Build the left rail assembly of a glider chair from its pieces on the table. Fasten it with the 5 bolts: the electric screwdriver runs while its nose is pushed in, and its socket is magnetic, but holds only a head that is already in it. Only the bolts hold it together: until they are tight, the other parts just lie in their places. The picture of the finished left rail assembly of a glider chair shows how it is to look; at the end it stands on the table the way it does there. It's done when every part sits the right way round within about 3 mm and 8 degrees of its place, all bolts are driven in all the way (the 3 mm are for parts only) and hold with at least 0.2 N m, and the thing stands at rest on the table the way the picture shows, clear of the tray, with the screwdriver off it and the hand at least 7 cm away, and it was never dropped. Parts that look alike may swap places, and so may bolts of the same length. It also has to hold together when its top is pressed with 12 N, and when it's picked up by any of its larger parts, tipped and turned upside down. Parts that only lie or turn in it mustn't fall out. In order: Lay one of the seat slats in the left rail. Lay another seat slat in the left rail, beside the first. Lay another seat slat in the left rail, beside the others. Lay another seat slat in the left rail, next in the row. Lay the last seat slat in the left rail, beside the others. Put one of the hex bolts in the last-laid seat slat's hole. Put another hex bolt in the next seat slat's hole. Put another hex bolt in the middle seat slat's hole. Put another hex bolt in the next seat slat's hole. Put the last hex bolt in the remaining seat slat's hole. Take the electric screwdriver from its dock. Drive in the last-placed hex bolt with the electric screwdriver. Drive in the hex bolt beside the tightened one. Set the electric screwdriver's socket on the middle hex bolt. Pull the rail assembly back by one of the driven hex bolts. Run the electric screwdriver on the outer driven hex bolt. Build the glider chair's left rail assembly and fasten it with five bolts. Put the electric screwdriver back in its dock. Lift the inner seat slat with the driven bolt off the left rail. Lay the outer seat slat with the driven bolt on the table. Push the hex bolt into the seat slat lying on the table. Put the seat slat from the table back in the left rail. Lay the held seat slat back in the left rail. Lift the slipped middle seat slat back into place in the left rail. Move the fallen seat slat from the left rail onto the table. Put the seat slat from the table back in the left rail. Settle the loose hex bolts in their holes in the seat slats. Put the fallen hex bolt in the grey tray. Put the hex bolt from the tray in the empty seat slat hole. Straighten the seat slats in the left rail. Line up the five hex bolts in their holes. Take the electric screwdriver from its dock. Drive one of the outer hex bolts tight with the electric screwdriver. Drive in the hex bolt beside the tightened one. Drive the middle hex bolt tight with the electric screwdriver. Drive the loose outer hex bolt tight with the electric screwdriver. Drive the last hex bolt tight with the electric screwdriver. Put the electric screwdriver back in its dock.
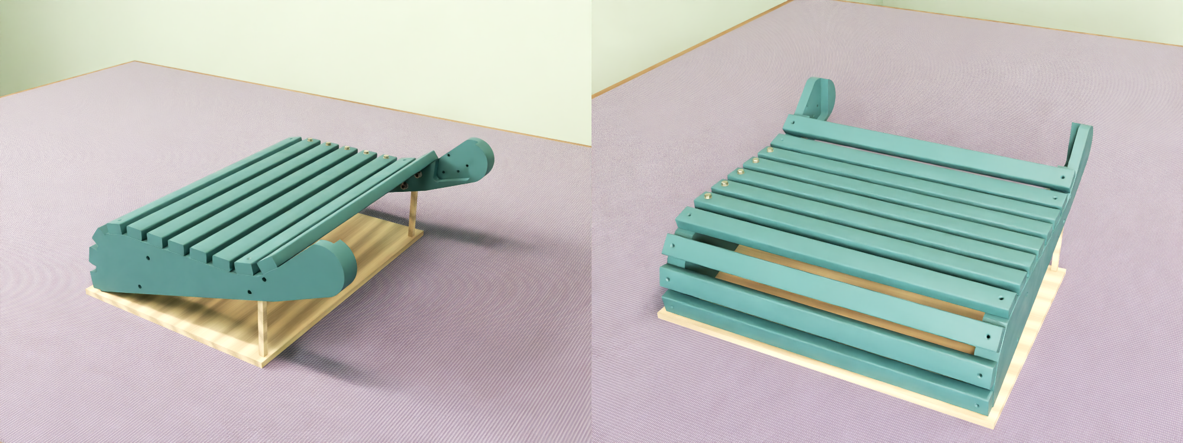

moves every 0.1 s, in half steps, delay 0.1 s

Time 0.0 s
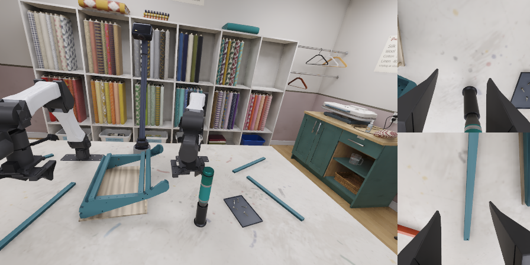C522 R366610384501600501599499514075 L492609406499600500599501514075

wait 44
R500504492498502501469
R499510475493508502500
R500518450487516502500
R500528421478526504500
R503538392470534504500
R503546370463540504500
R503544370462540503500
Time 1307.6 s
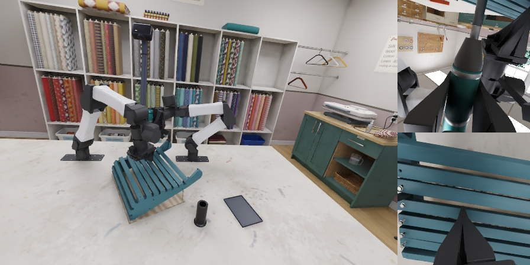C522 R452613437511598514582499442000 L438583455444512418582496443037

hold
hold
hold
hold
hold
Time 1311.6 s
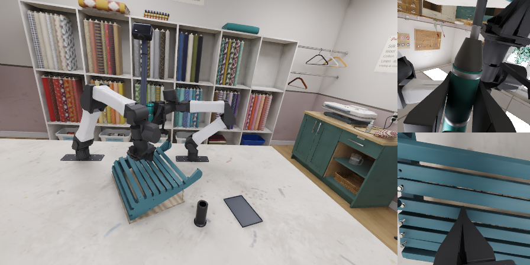C522 R452613437511598514582499442000 L440575453447510416584496446037

hold
hold
L499440496
hold
hold
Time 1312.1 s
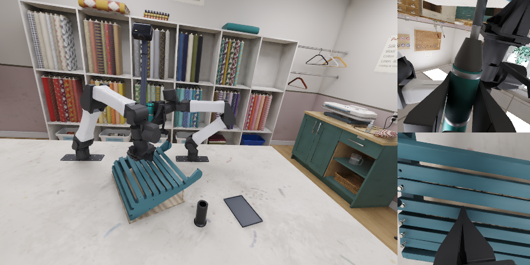C522 R452613437511598514582499442000 L440574453447510416584496446037

hold
hold
hold
hold
hold
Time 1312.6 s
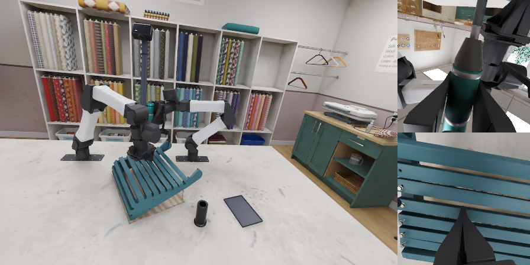C522 R452613437511598514582499442000 L440574453447510416584496446037

hold
hold
hold
hold
hold
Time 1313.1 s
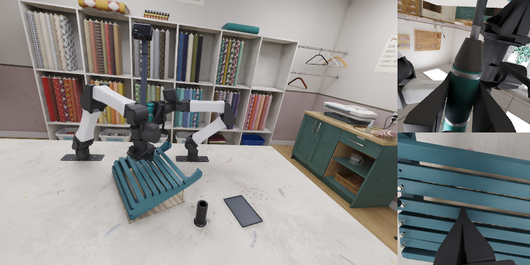C522 R452613437511598514582499442000 L440574453447510416584496446037

hold
hold
hold
hold
hold
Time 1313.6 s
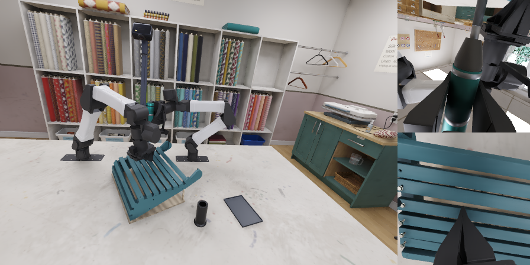C522 R452613437511598514582499442000 L440574453447510416584496446037

hold
hold
hold
hold
hold
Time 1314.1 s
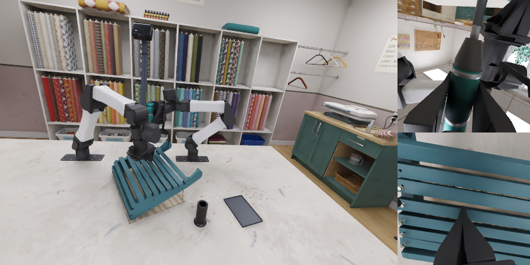C522 R452613437511598514582499442000 L440574453447510416584496446037

hold
hold
hold
hold
hold
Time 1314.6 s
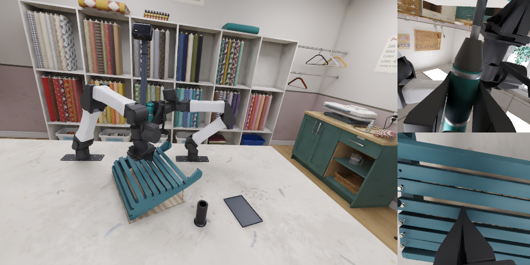C522 R452613437511598514582499442000 L440574453447510416584496446037

hold
hold
hold
hold
hold
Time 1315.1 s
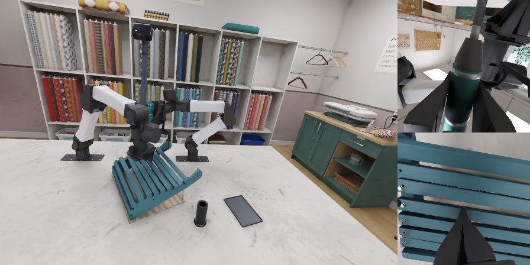C522 R452613437511598514582499442000 L440574453447510416584496446037

hold
hold
hold
hold
hold
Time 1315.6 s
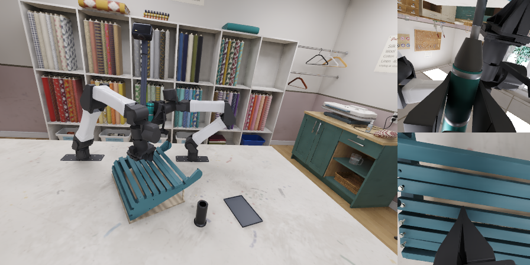C522 R452613437511598514582499442000 L440574453447510416584496446037

hold
hold
hold
hold
hold
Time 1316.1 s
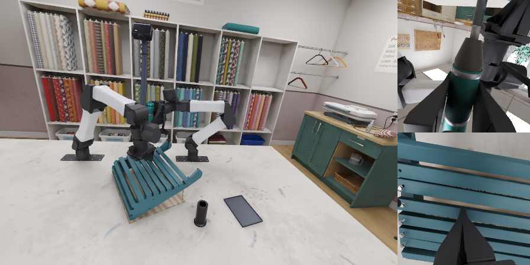C522 R452613437511598514582499442000 L440574453447510416584496446037

hold
hold
hold
hold
hold
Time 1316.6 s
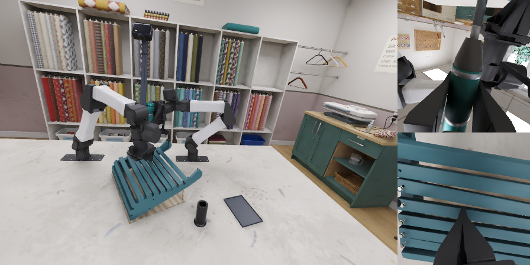C522 R452613437511598514582499442000 L440574453447510416584496446037

hold
hold
hold
hold
hold
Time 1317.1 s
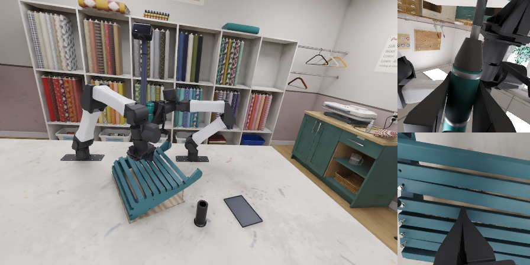C522 R452613437511598514582499442000 L440574453447510416584496446037

hold
hold
hold
hold
hold
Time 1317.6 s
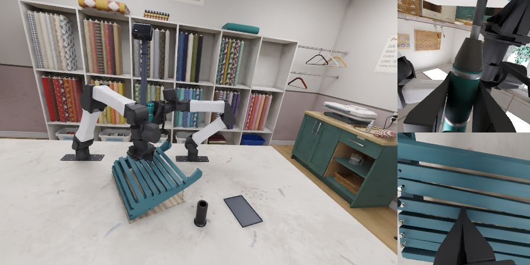C522 R452613437511598514582499442000 L440574453447510416584496446037

hold
hold
hold
hold
hold
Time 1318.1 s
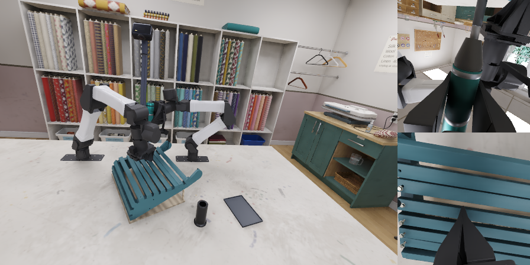C522 R452613437511598514582499442000 L440574453447510416584496446037

hold
hold
hold
hold
hold
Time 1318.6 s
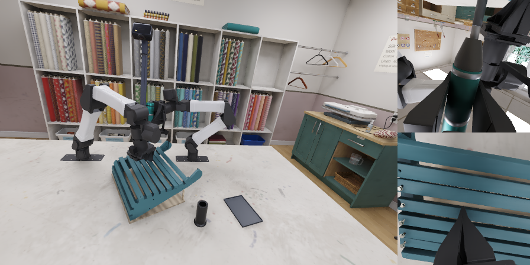C522 R452613437511598514582499442000 L440574453447510416584496446037

hold
hold
hold
hold
hold
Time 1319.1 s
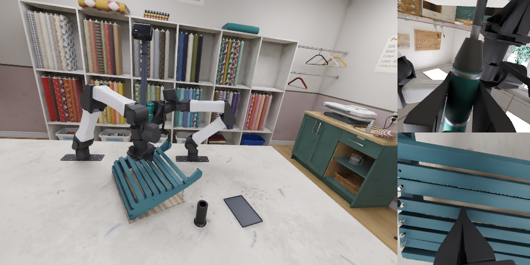C522 R452613437511598514582499442000 L440574453447510416584496446037

hold
hold
hold
hold
hold
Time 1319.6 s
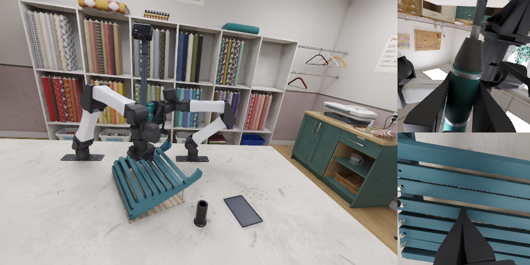C522 R452613437511598514582499442000 L440574453447510416584496446037

hold
hold
hold
hold
hold
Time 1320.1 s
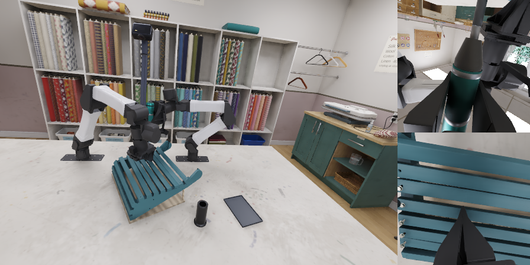C522 R452613437511598514582499442000 L440574453447510416584496446037

hold
hold
hold
hold
hold
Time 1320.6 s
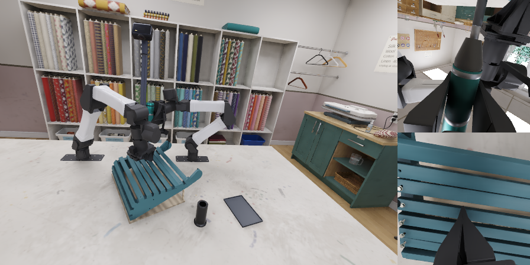C522 R452613437511598514582499442000 L440574453447510416584496446037

hold
hold
hold
hold
hold
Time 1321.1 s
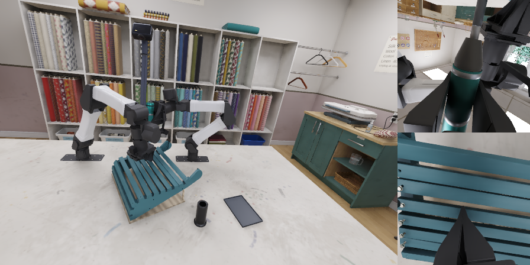C522 R452613437511598514582499442000 L440574453447510416584496446037

hold
hold
hold
hold
hold
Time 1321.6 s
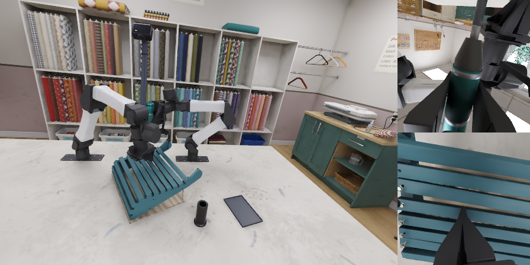C522 R452613437511598514582499442000 L440574453447510416584496446037

hold
hold
hold
hold
hold
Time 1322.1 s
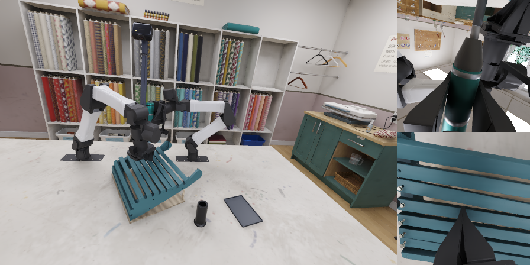C522 R452613437511598514582499442000 L440574453447510416584496446037

hold
hold
hold
hold
hold
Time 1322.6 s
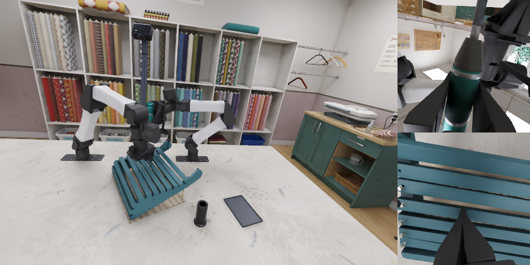C522 R452613437511598514582499442000 L440574453447510416584496446037

hold
hold
hold
hold
hold
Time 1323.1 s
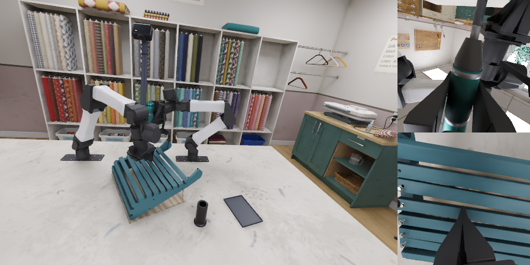C522 R452613437511598514582499442000 L440574453447510416584496446037

hold
hold
hold
hold
hold
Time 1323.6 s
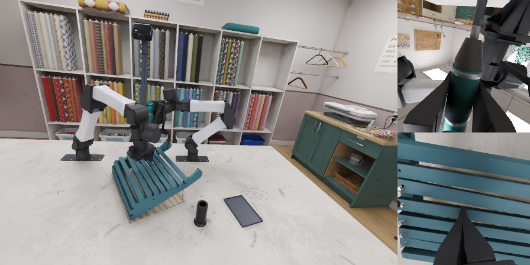C522 R452613437511598514582499442000 L440574453447510416584496446037

hold
hold
hold
hold
hold
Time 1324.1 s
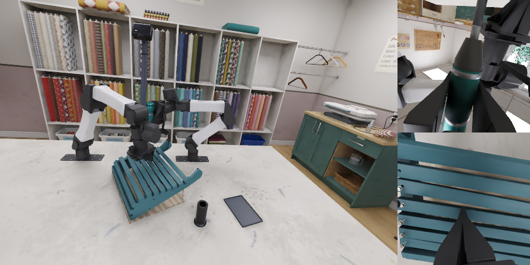C522 R452613437511598514582499442000 L440574453447510416584496446037

hold
hold
hold
hold
hold
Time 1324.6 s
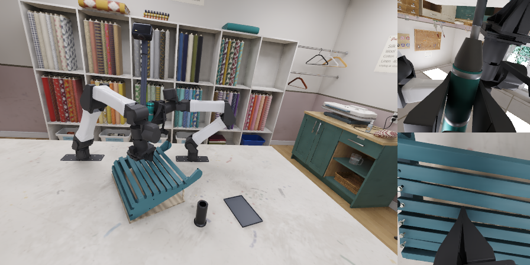C522 R452613437511598514582499442000 L440574453447510416584496446037

hold
hold
hold
hold
hold
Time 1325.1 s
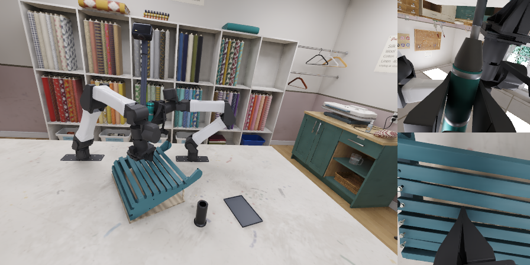C522 R452613437511598514582499442000 L440574453447510416584496446037

hold
hold
hold
hold
hold
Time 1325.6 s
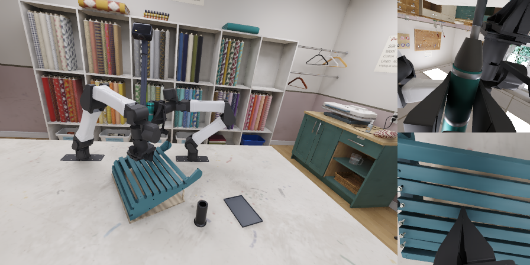C522 R452613437511598514582499442000 L440574453447510416584496446037

hold
hold
hold
hold
hold
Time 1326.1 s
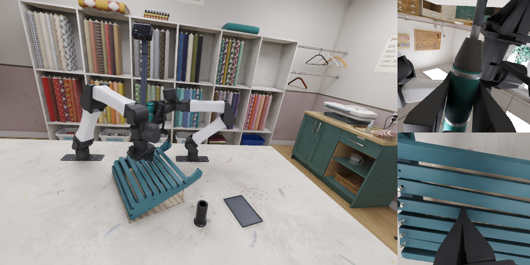C522 R452613437511598514582499442000 L440574453447510416584496446037

hold
hold
hold
hold
hold
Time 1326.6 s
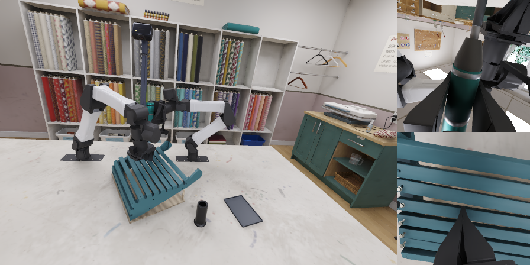C522 R452613437511598514582499442000 L440574453447510416584496446037

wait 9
R450592492
R454584493496500534500
R462574495497500530500
R474556496498500522500
R487538500500500513500
R499516502501500504500
R509496505502500499500
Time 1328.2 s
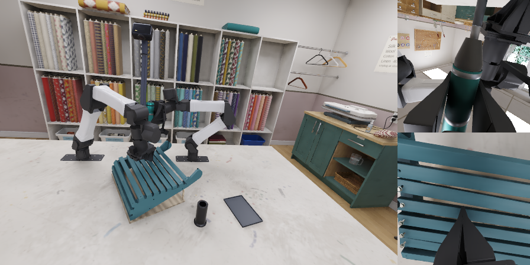C522 R452612437512598514582499442000 L440574453447510416584496446037

R512490508505500497500
R511490512504500499500
R516492517504500501500
R518496524501500502500
R522502531501498504500
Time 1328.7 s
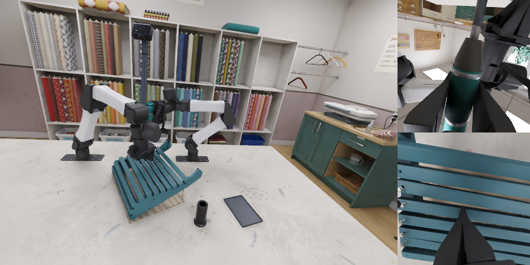C522 R453611437513598514582497442000 L440574453447510416584496446037

R523510534500498506500
R519524528500500508500
R513534520
R503540509499502510500
R498544501
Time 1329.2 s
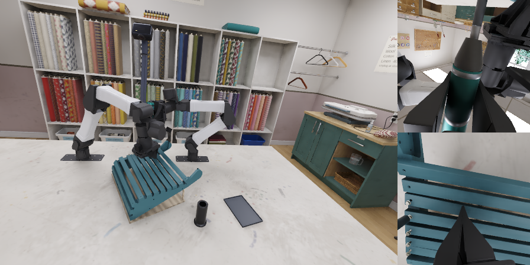C522 R456611442512598515583499444000 L440574453447510416584496446037

R490550497498502514500
R485556495497502518500
R478560496496502522500
R472568496496502526500
R466574494496502528500
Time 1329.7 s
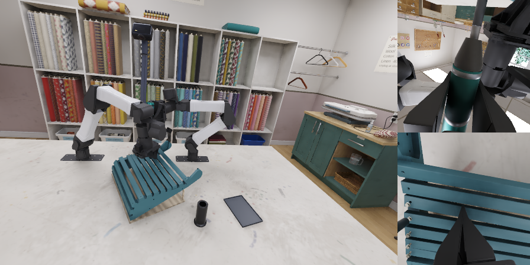C522 R456612443511598514583499444000 L440574453447510416584496446037

R460580494497502532500
R458584494496502534500
R456588493496502536500
R454588493
hold
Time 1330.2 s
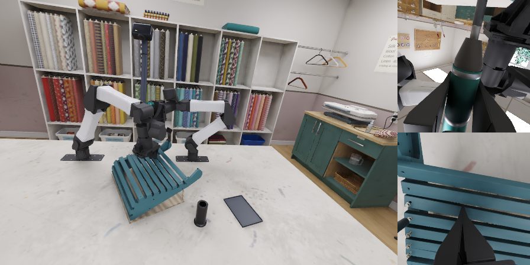C522 R456612443511598514583499444000 L440574453447510416584496446037

hold
hold
hold
hold
hold
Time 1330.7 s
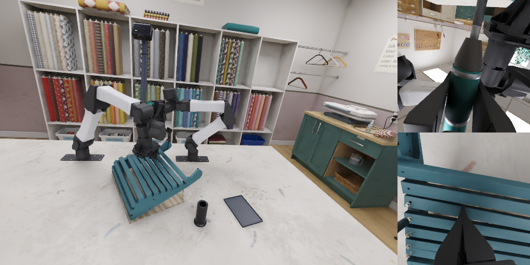C522 R456612443511598514582499443000 L440574453447510416584496446037

hold
R454588495496500536500
hold
hold
hold
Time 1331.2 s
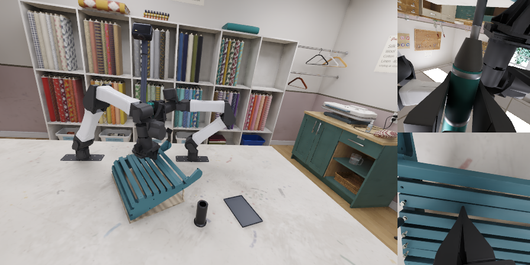C522 R456612441511599511582497442000 L440574453447510416584496446037

hold
hold
hold
R502500499500500500514 L500500500500500500500
R503500505502500499505
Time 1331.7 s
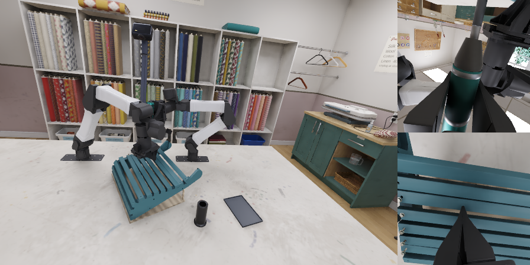C522 R455612439510599509581497442000 L440574453447510416584496446037

R505500506
hold
hold
hold
hold
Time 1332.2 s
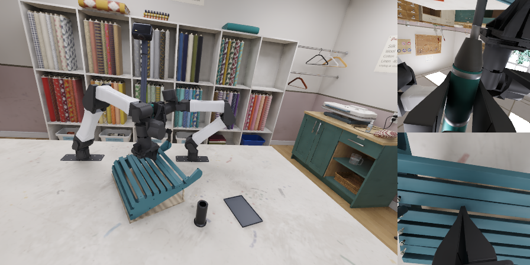C522 R456612439512599509581496441000 L441576453447513416584492446037

hold
hold
hold
hold
hold
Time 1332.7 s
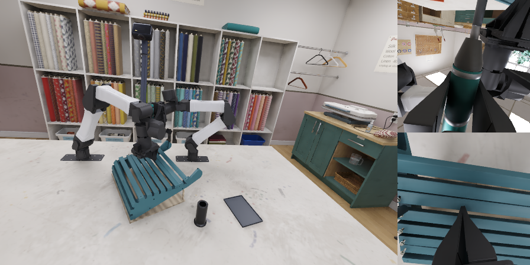C522 R456612439512599509581496441000 L441576453447513416584491446037

hold
hold
hold
hold
hold
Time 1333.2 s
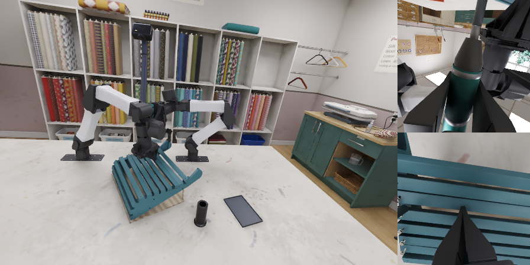C522 R456612439512599509581496441000 L441576453447513416584491446037

hold
hold
hold
hold
hold
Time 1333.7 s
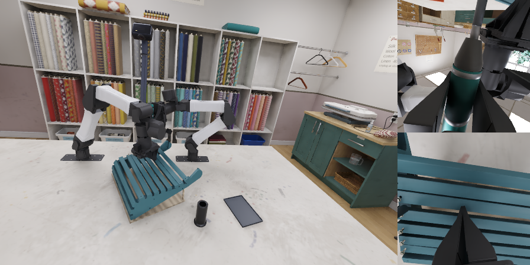C522 R456612439512599509581496441000 L441576453447513416584491446037

hold
hold
hold
hold
hold
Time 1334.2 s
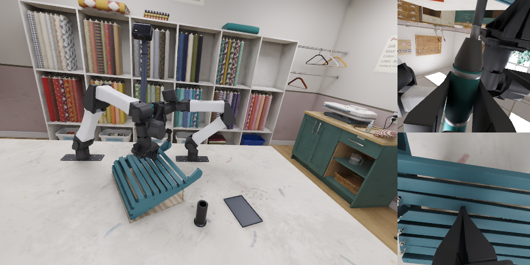C522 R456612439512599509581496441000 L441576453447513416584491446037

hold
hold
hold
hold
hold
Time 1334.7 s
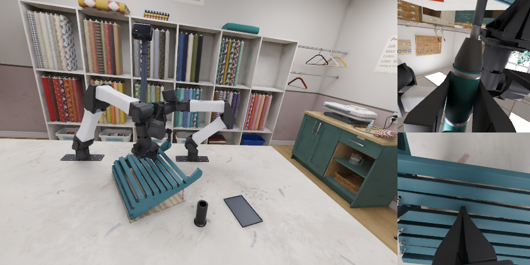C522 R456612439512599509581496441000 L441576453447513416584491446037

hold
hold
hold
hold
hold
